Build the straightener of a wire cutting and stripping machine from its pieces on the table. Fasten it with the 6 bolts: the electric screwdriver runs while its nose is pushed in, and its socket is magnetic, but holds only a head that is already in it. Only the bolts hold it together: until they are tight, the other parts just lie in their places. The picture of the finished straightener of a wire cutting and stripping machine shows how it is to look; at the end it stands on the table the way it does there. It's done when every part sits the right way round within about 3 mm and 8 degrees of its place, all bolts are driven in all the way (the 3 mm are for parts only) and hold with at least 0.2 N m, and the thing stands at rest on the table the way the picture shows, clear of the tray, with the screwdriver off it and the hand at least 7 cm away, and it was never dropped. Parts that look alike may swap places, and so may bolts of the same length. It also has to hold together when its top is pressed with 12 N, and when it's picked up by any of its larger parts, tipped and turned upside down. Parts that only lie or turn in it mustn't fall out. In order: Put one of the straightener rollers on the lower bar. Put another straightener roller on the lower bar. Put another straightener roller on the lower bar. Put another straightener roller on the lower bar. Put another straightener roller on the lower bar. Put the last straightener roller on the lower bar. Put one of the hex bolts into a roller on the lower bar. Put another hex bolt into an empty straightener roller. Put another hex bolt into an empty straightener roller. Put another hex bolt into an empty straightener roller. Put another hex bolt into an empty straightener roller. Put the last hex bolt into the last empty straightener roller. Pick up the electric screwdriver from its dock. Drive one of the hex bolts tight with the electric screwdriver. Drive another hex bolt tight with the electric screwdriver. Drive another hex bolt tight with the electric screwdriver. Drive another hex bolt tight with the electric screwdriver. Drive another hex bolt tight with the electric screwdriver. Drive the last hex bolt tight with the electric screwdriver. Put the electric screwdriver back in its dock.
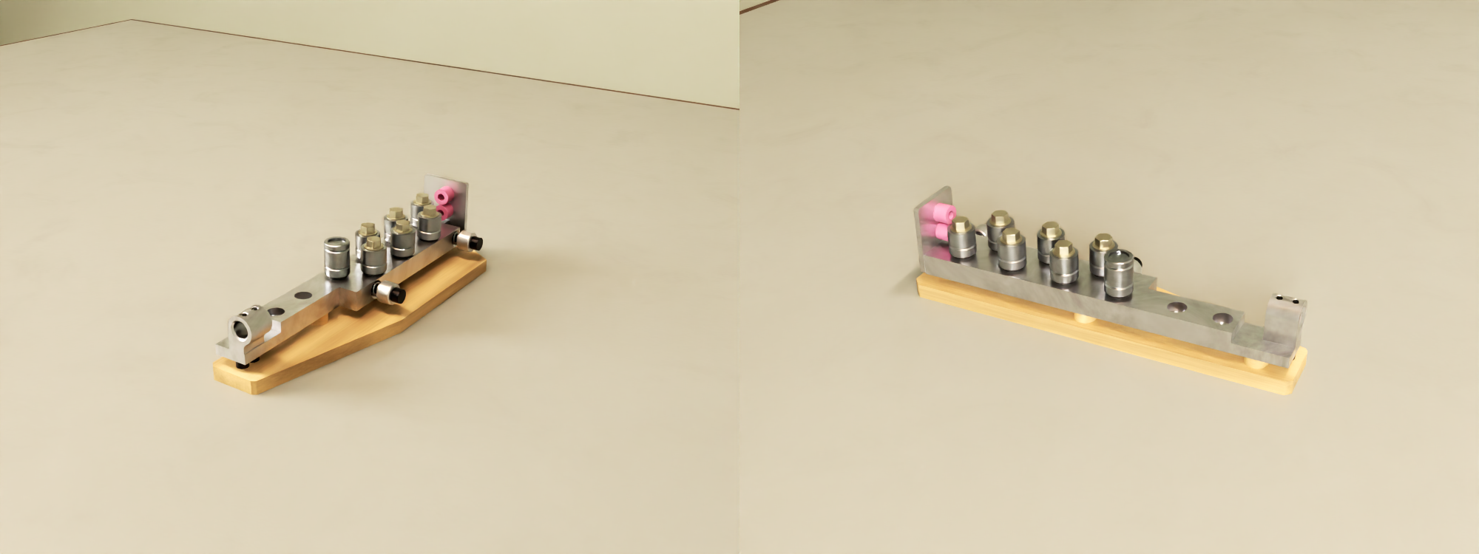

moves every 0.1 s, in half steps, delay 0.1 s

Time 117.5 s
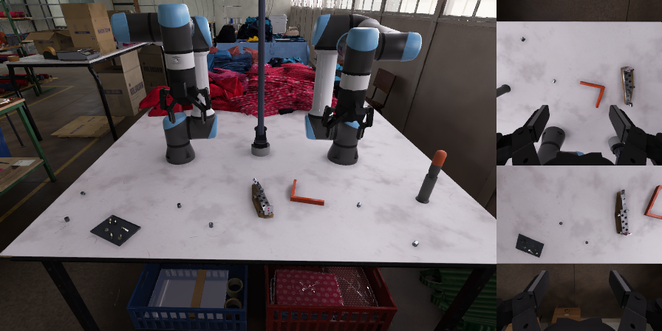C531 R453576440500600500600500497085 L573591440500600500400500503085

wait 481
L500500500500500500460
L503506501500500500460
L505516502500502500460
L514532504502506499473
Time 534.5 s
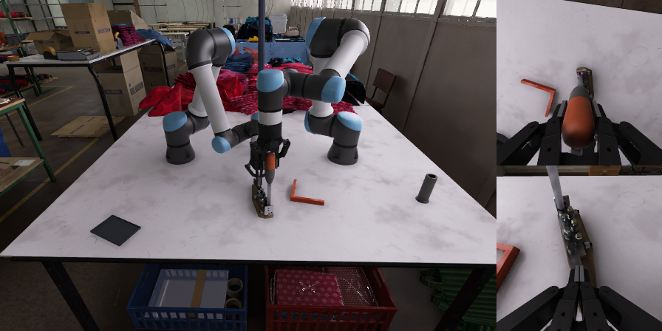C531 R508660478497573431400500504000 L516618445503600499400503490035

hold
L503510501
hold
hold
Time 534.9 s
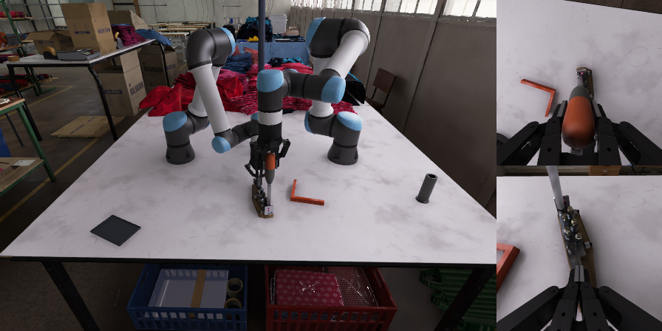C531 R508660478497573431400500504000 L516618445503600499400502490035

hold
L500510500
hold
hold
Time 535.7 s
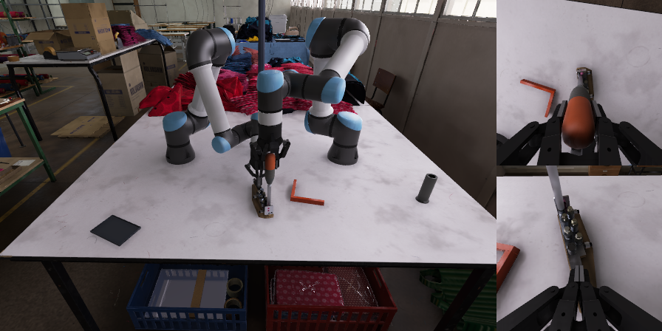C531 R508660478497573431400500504000 L516618445503600499400502490035

hold
L500508500
hold
hold
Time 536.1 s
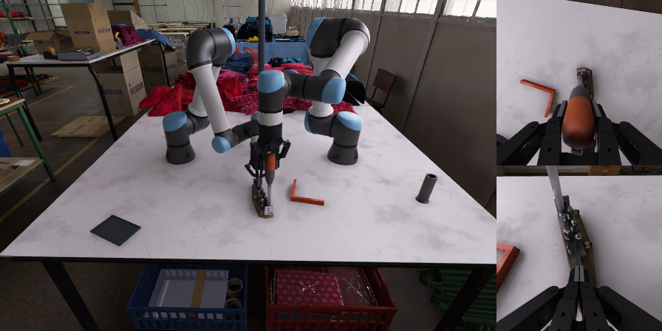C531 R508660478497573431400500504000 L516618445503600499400502490035

hold
hold
hold
hold
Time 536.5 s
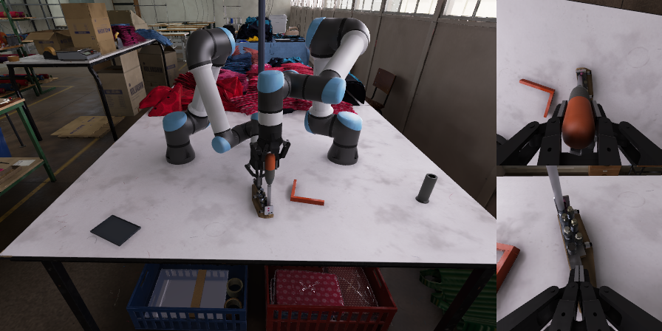C531 R508660478497573431400500504000 L516618445502600499401502490035

hold
L503510501
hold
hold
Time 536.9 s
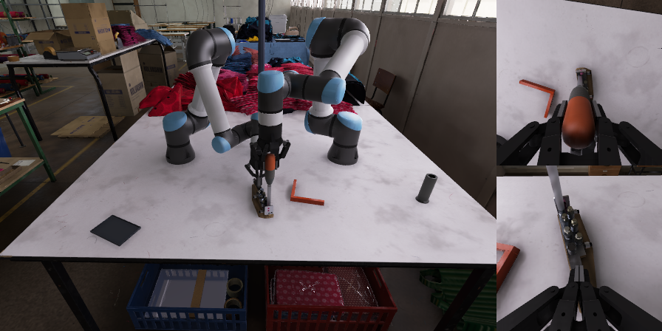C531 R508660478497573431400500504000 L516619445502600499400502490035

hold
hold
hold
hold
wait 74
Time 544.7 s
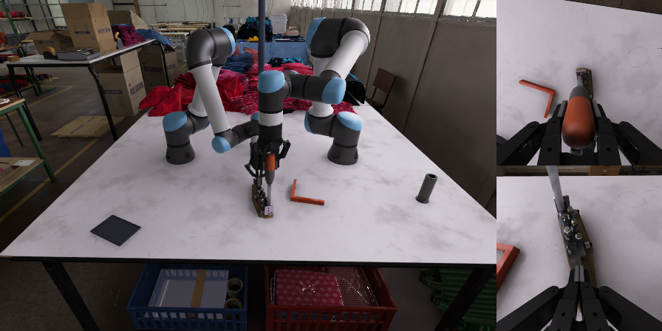C531 R508660478497573431400500504000 L516619445502600499400502490035

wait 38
L503506501
L503498501
L503490501
L500482500
L500474500501504497500
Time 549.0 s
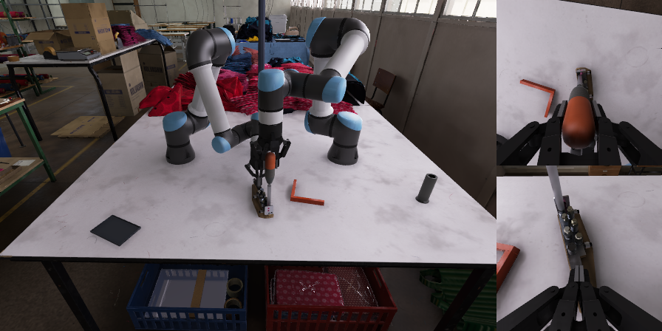C531 R508660478497573431400500504000 L516618445502600498400501490035

L498476501501516497500
L495486503500526500500
L494496506500530500500
L492498506501532502500
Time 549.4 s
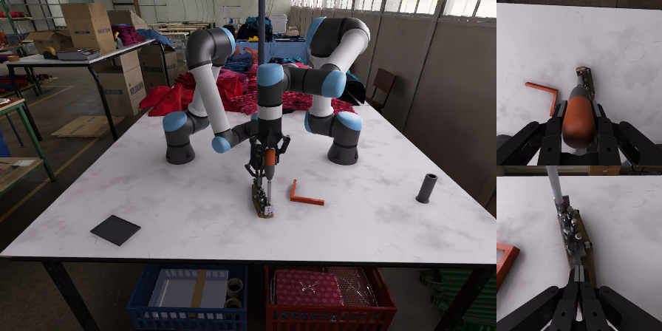C531 R508660478497573431400500504000 L515613446502600498400503504035

L490500507501532502500
L489500506500528500500
L491500505500524500500
L493498504500520500500
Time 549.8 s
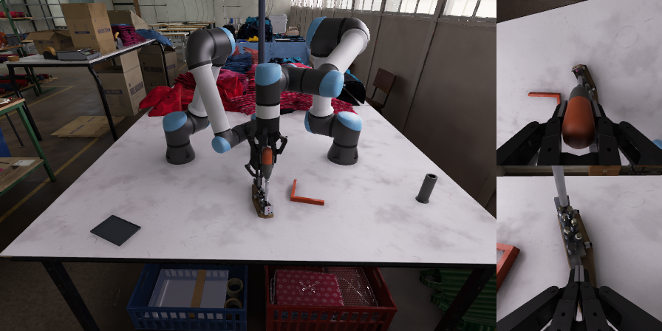C531 R508660478497573431400500504000 L514614447502600498403502524035

L495498503498514501500
L496498502
L499498503500502500500
hold
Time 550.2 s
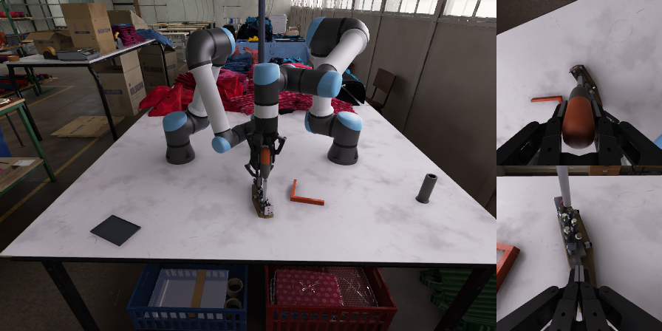C531 R508660478497573431400500504000 L512614448501600497406502534035

L500498500
hold
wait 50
L497500499
hold
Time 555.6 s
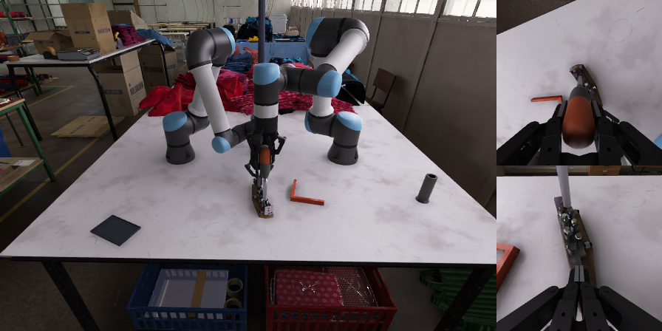C531 R508660478497573431400500504000 L512614448501600498406502535035

L496500502
L496500502
hold
L497500499
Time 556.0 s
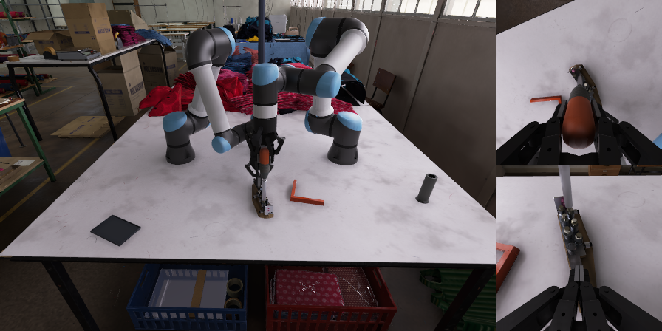C531 R508660478497573431400500504000 L512614448501600498406502535035

L497500499
L500502500
hold
L500500500
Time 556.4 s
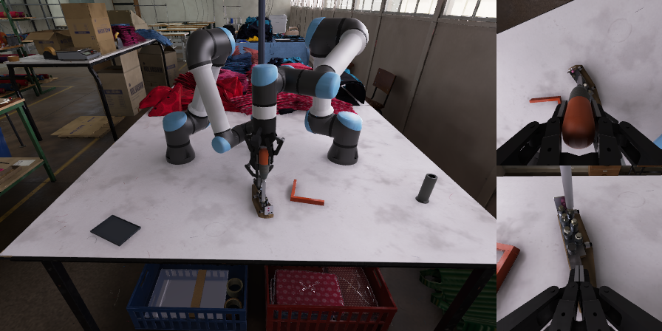C531 R508660478497573431400500504000 L511615448501600498406502535035

L500500500
hold
L500500500
hold
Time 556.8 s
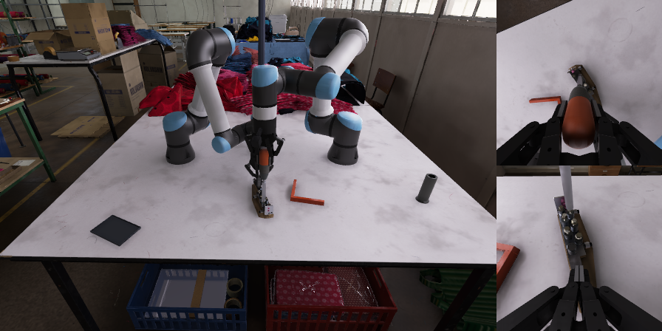C531 R508660478497573431400500504000 L511615448501600498406502535035

L500500500
L500500500
hold
L500500500
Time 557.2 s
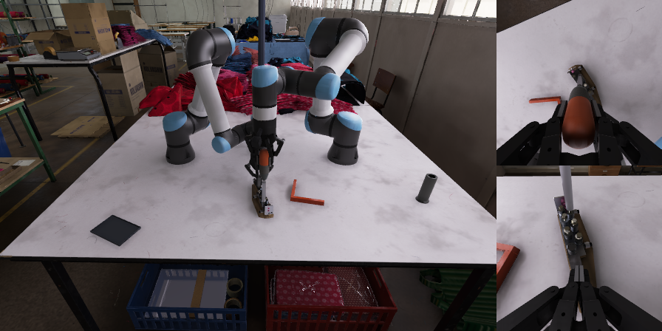C531 R508660478497573431400500504000 L511616448501600498406502535035

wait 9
L500500500
hold
hold
hold
L500502500
hold
hold
hold
L500500500
L500496500
L502490499
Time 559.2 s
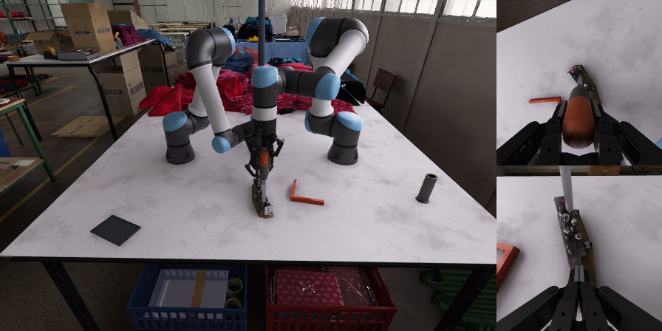C531 R508660478497573431400500504000 L511616448501600498406502535035

L502488499
L500490500
L500494500
hold
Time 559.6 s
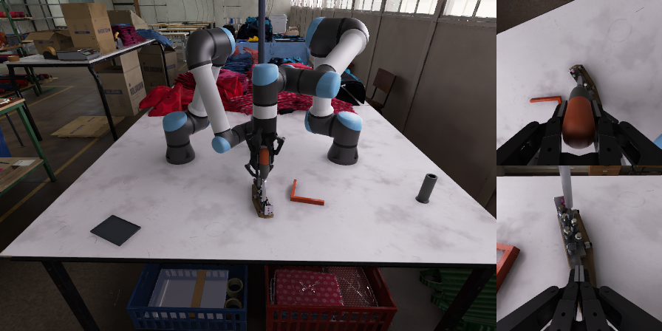C531 R508660478497573431400500504000 L512614448501600498406502535035

hold
hold
hold
hold
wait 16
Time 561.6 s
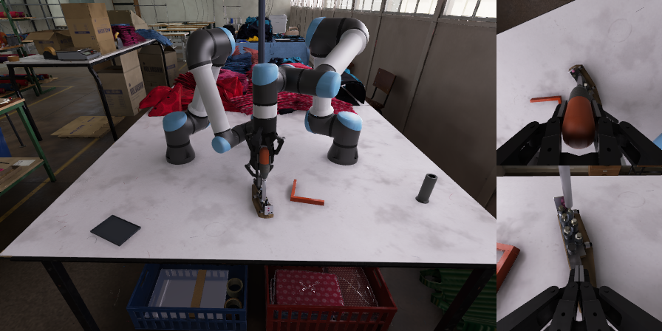C531 R508660478497573431400500504000 L512614448501600498406502535035

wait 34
L500496500
L500494500
L500490500
L499486498
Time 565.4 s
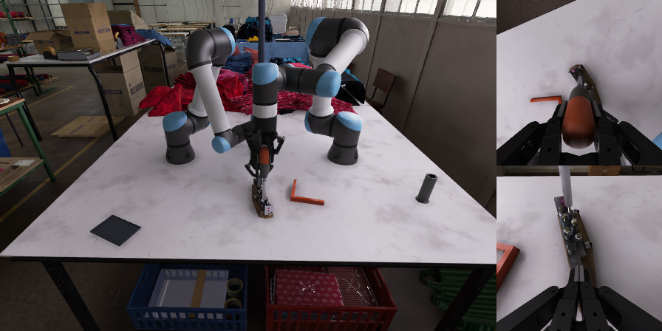C531 R508660478497573431400500504000 L512613448501600498406502535035

L497482495
L495480491
L494484489
L494490489
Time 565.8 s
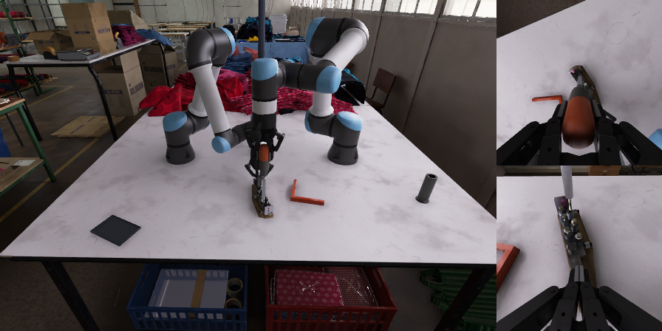C531 R508660478497573431400500504000 L511610447501600498406502535035

L495496491
L498498496
R500510500
hold
hold
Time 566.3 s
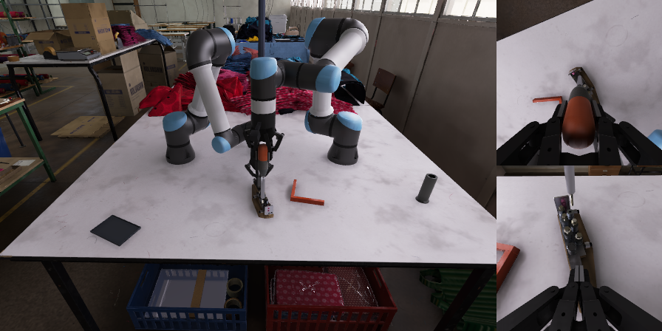C531 R508660478497573431400500504000 L510609445501600498406502535035

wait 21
L501498502
L503500505
L504502507
L505504509
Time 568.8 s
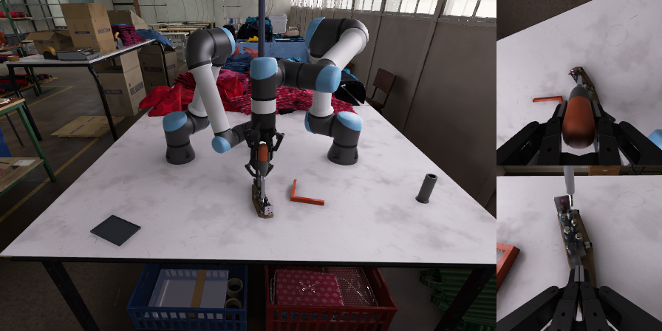C531 R508660478497573431400500504000 L511610446501600498406502535035

L505504509
L503502505
L501502502
L500502500
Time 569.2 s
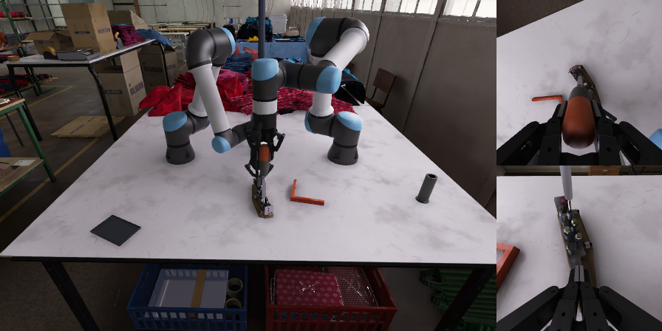C531 R508660478497573431400500504000 L511611447501600497406502535035

L500502500
L501502502
L501502502
L500502500
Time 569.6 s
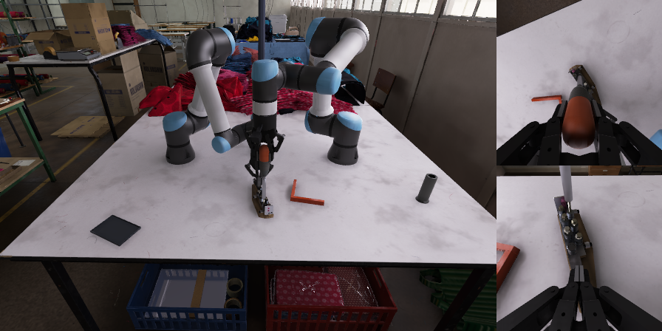C531 R508660478497573431400500504000 L512612448501600498406502535035

hold
L500502500
L500504500
L500506500
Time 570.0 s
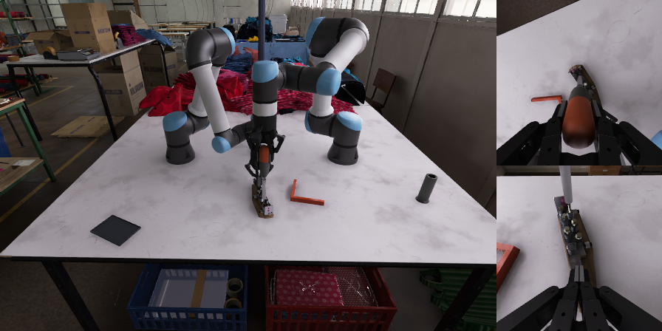C531 R508660478497573431400500504000 L512612448501600498406502535035

L500504500
L500504500
L500504500
L500504500
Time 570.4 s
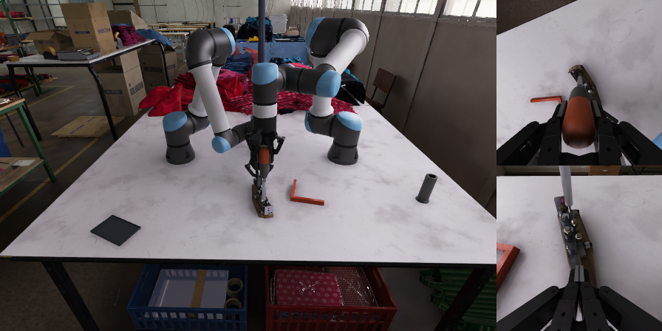C531 R508660478497573431400500504000 L512614448501600498406502535035

hold
hold
hold
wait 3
L501498502
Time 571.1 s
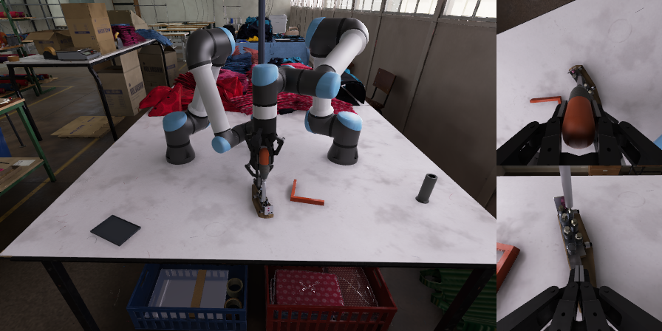C531 R508660478497573431400500504000 L512614448501600498406502535035

hold
L499498503
hold
L499498503
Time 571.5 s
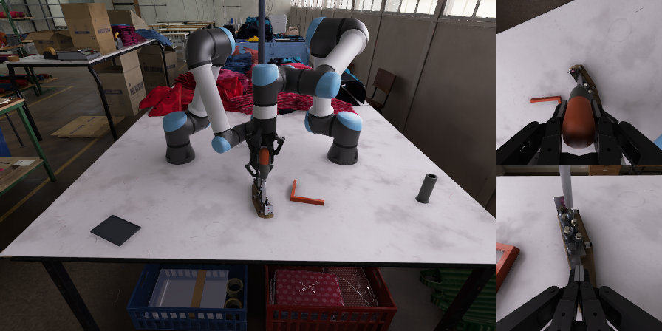C531 R508660478497573431400500504000 L511614448501600498406502535035

L501500502
hold
L500502500
L500502500
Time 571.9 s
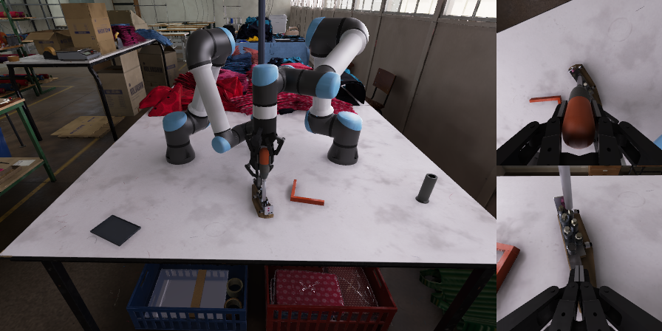C531 R508660478497573431400500504000 L512615448501600498406502535035

L500502500
L500502500
L500502500
L500502500
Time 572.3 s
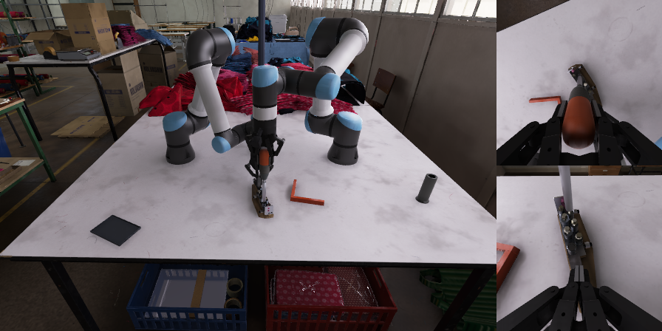C531 R508660478497573431400500504000 L512616448501600498406502535035

L500502500
L500504500
L500504500
hold
L500498500
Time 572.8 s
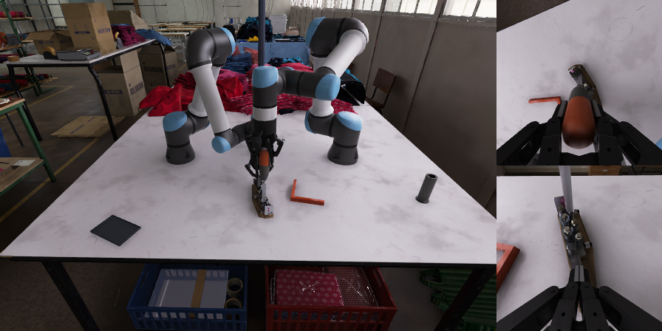C531 R508660478497573431400500504000 L512616448501600498406502535035

hold
hold
hold
hold
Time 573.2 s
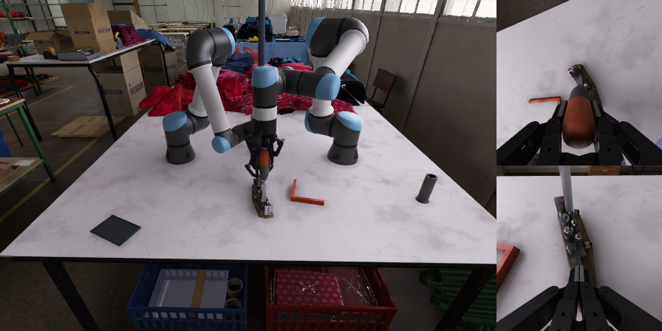C531 R508660478497573431400500504000 L512616448501600497406502535035

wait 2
L500504500
L502510499
L502514499
L500512500
L500510500
L500510500
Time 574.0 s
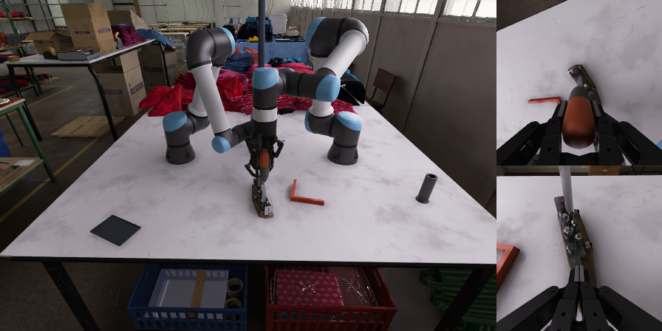C531 R508660478497573431400500504000 L512617448501600498406502535035

hold
L500512500
hold
hold
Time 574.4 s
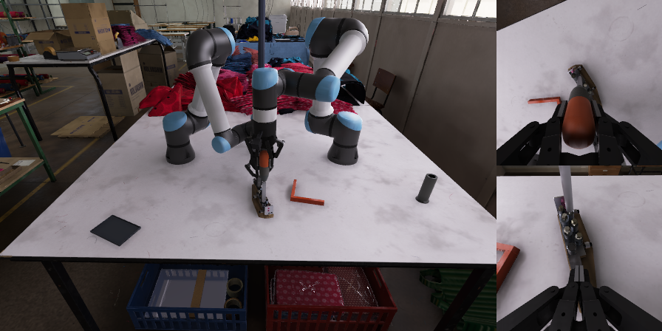C531 R508660478497573431400500504000 L511617448501600498406502535035

hold
L503512501
hold
hold
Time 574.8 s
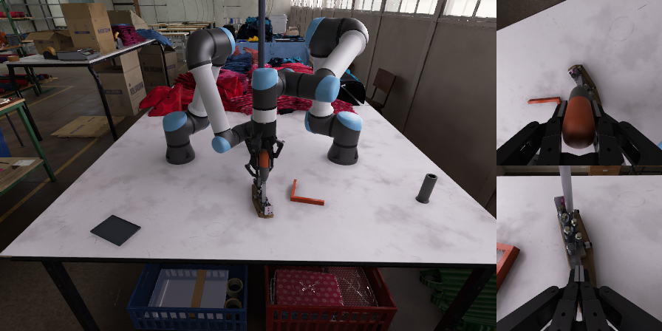C531 R508660478497573431400500504000 L512617448501600498406502535035

L500512500
hold
L500512500
hold
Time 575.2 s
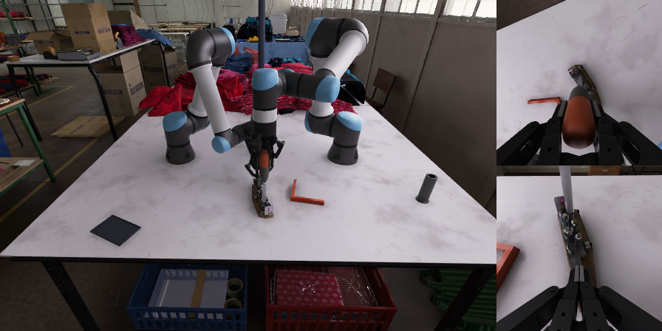C531 R508660478497573431400500504000 L512618448501600498406502535035

L501512502
L501514502
hold
R500512500 L502512499
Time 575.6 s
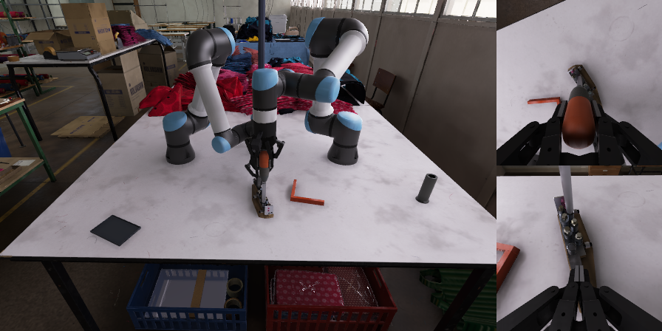C531 R508660478497573431400500504000 L511618448501600498406502535035

hold
hold
L501512502
hold
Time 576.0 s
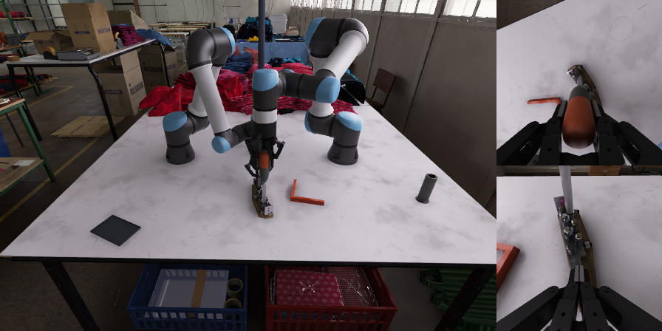C531 R508660478497573431400500504000 L512618448501600498406502535035

L500512500
L500512500
hold
L501512502
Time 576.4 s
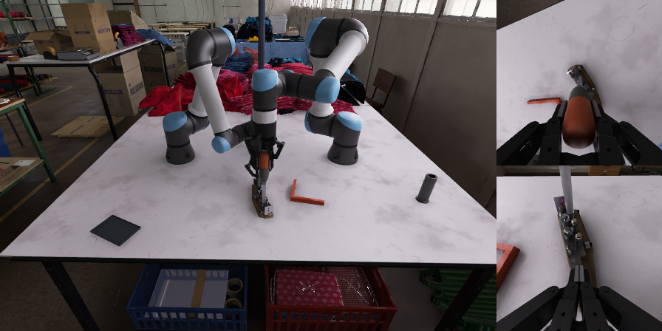C531 R508660478497573431400500504000 L511618448501600498406502535035

hold
L503514501
hold
L500512500
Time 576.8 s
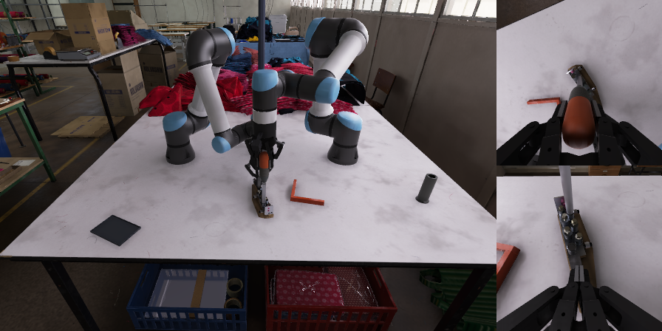C531 R508660478497573431400500504000 L512618448501600498406502535035

L500512500
hold
hold
L501512502
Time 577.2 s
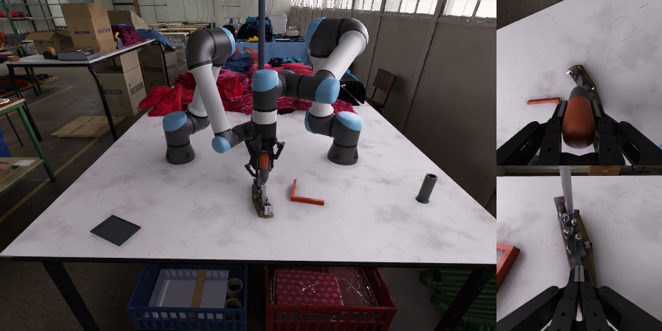C531 R508660478497573431400500504000 L512619448501600498406502535035

hold
L501512502
hold
hold
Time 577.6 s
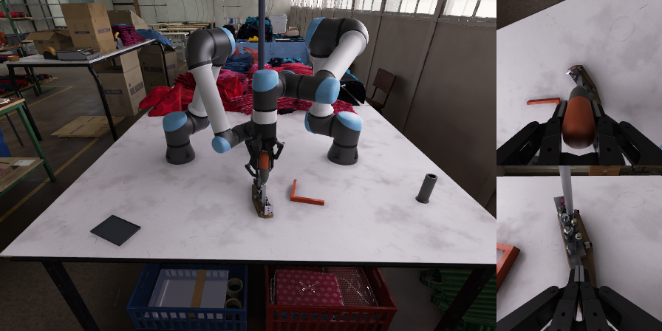C531 R508660478497573431400500504000 L512619448501600498406502535035

hold
hold
hold
hold
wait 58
